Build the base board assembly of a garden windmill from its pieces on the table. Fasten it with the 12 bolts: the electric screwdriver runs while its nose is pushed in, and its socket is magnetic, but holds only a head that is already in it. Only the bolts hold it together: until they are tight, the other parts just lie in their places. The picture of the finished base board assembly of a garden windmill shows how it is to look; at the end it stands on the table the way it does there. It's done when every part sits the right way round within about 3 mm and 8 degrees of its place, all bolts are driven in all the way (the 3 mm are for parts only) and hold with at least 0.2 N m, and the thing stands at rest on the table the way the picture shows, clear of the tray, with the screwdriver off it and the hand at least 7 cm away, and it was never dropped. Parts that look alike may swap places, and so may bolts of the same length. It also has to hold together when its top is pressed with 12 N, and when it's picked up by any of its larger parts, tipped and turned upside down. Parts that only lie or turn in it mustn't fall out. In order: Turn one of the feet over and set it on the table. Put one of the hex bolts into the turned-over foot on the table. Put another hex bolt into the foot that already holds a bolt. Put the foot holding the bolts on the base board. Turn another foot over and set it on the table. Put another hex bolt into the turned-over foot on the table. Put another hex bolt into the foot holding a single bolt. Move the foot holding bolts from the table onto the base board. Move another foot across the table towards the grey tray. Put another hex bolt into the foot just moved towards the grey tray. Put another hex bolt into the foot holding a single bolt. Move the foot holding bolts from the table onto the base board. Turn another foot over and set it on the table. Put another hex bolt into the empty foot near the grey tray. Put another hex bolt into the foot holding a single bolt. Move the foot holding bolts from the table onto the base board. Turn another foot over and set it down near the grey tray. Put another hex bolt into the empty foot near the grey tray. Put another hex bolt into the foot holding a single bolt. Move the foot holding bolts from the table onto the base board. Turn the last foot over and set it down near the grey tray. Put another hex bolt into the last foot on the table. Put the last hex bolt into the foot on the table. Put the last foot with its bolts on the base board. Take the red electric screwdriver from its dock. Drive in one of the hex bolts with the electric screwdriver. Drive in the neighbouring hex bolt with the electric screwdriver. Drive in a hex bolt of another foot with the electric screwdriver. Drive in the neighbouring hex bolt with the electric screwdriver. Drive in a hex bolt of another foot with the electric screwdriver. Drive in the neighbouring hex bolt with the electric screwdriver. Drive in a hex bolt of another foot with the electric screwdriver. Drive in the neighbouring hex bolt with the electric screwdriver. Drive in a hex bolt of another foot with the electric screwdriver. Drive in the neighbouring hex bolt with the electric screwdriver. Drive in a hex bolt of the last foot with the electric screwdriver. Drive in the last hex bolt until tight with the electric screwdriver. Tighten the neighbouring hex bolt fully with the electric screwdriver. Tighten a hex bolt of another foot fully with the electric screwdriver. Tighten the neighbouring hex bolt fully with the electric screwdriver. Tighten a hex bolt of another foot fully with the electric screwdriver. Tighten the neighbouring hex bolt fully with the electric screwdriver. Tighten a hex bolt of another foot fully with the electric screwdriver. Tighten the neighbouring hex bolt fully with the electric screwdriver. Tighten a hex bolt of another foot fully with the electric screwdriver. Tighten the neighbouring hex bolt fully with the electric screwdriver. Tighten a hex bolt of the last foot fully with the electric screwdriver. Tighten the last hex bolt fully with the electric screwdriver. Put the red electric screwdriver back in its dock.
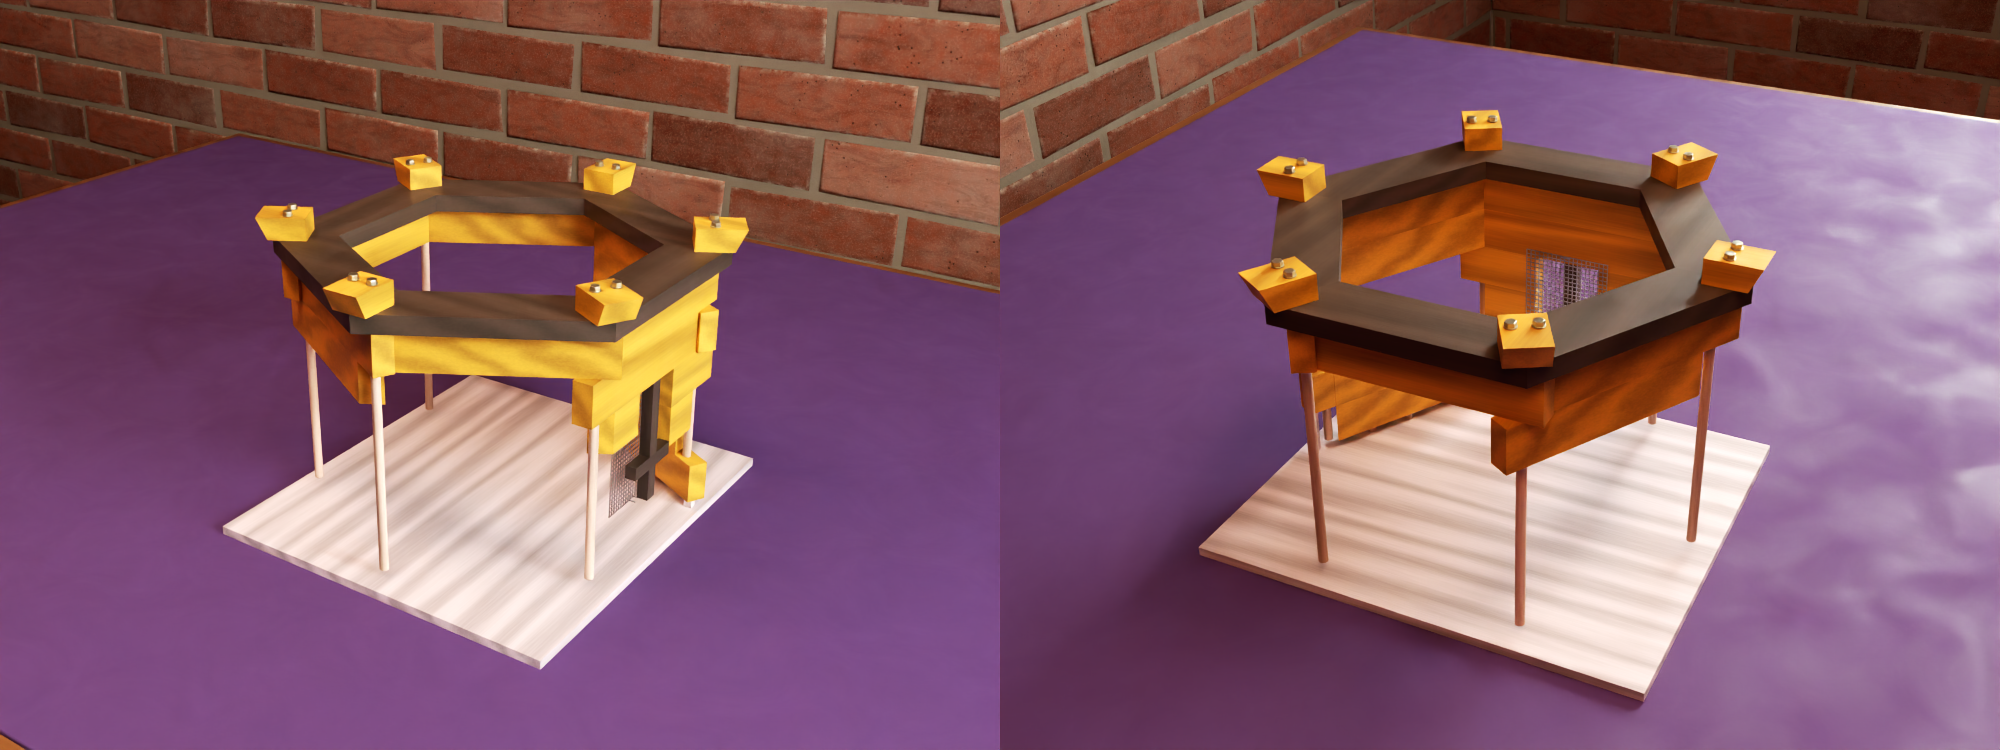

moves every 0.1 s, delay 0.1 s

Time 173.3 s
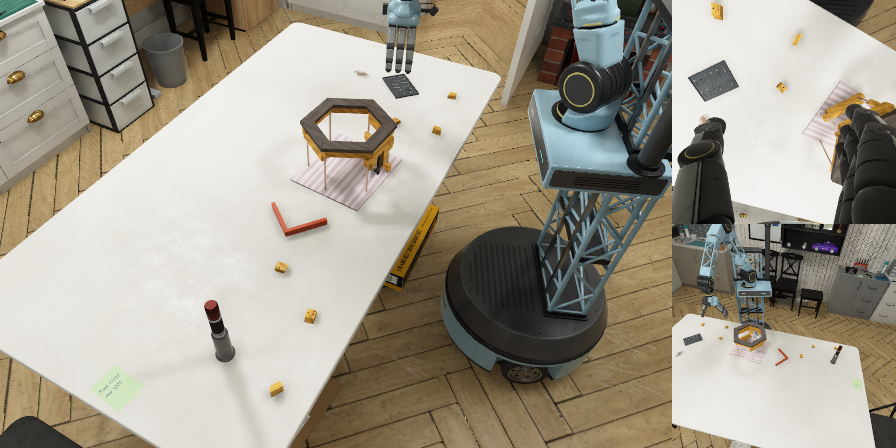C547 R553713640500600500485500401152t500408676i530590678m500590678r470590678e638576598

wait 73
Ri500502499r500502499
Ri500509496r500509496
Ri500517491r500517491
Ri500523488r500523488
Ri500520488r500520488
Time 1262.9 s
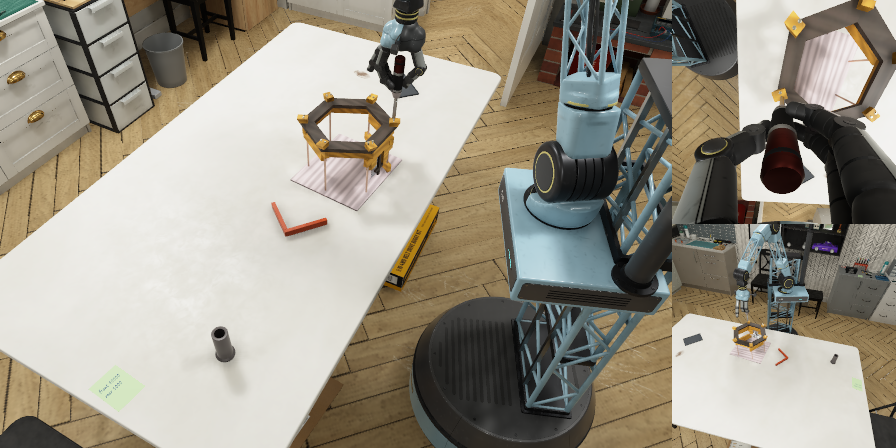C547 R545701580498600500409498542015t500477674i530510675m500515677r470595676e620572512

hold
hold
hold
R499500500
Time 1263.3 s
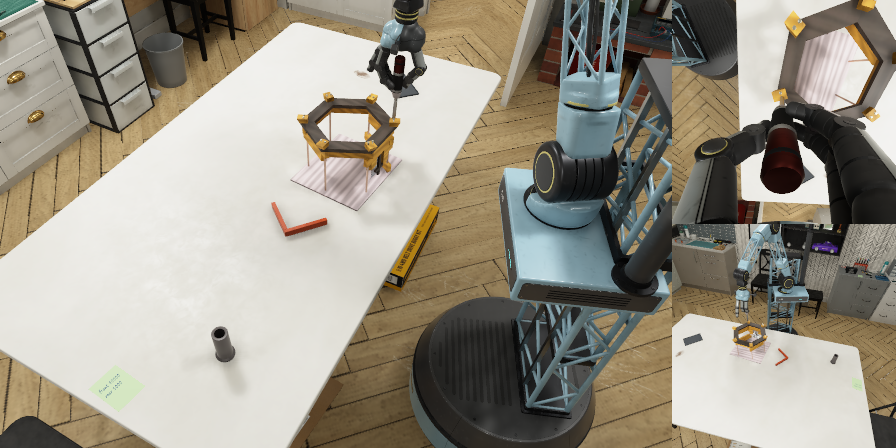C547 R545701580498600500409498542015t500477674i530510675m500515677r470595676e620572512

R499497500
R499494500
R500489499
R500485496
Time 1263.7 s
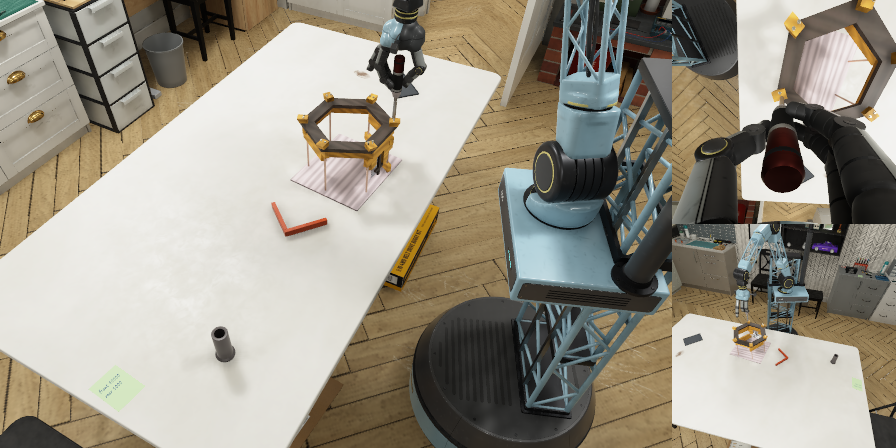C547 R545700580498600500409498542015t500477674i530511675m500515677r470595676e620572512

R499489491500500499500
R499496490
hold
hold
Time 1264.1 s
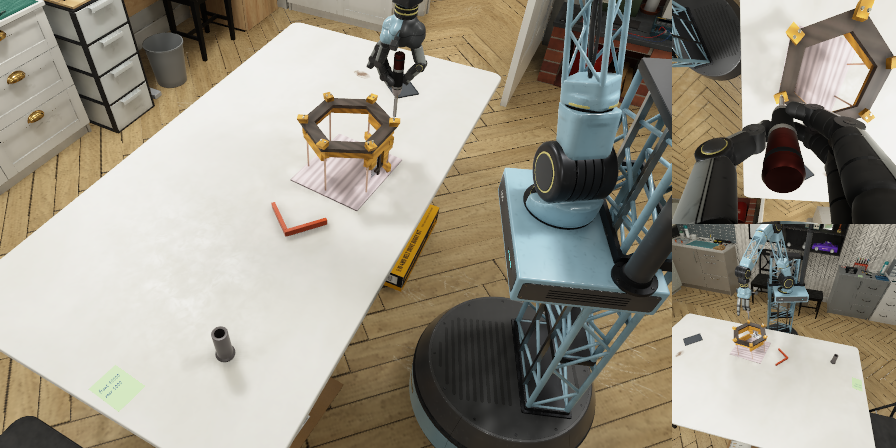C547 R545696577499600501409498542015t500477674i530511675m500515677r470595676e620570508

hold
hold
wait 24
R500500499
R499502499500500501500
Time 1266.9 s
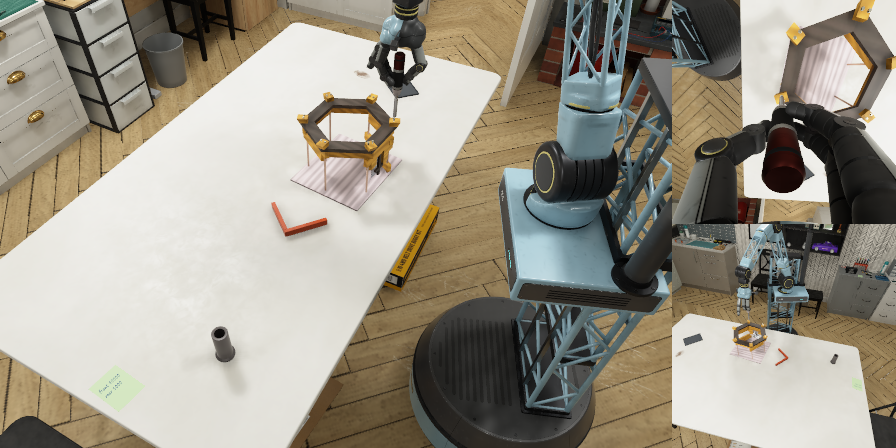C547 R545696577499600501409498542015t500477674i530511675m500515677r470595676e620570507

R499503499
R500502499
R501501499
R501501500
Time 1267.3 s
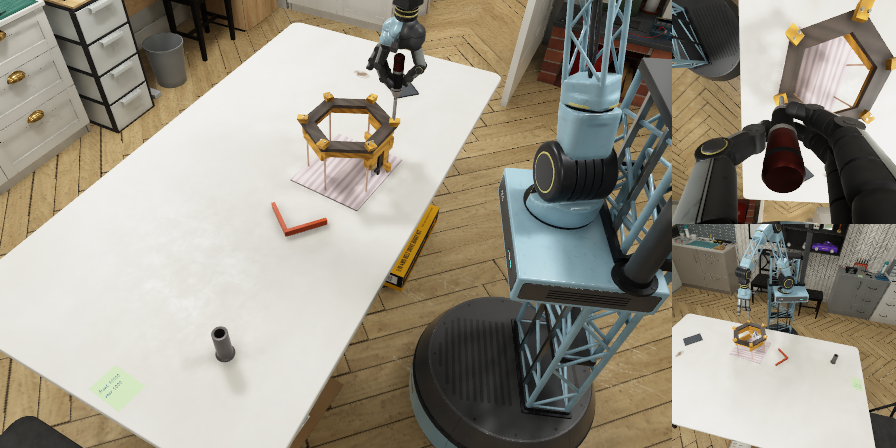C547 R545698576498600501409498542015t500477674i530511675m500515677r470595676e620570508

R500502500e503501504
R500502500
R500502500
R500502499
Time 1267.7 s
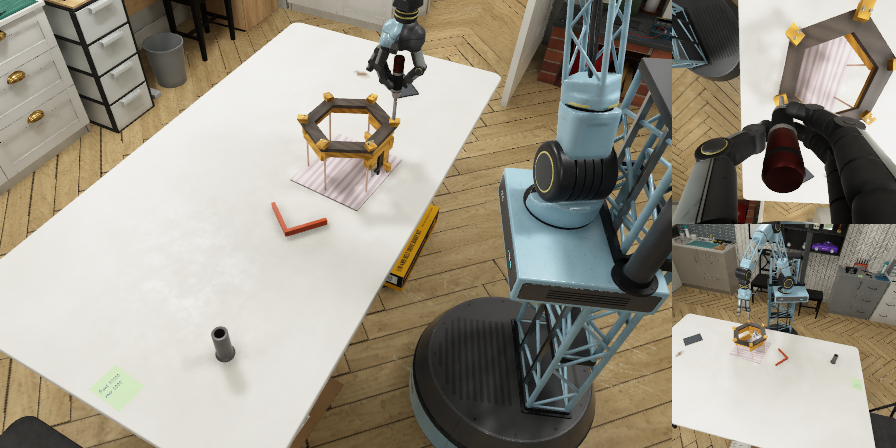C547 R545699576498600501409498542015t500477674i530511675m500515677r470595676e620571509

R500503499
R501504500
R501504500
R501504500
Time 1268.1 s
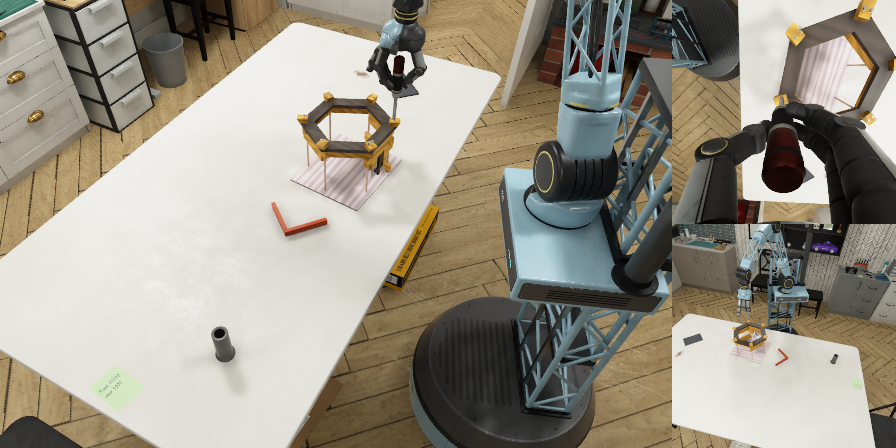C547 R545699576498600501409498542015t500477674i530511675m500515677r470595676e620571509

hold
R500504500
hold
hold
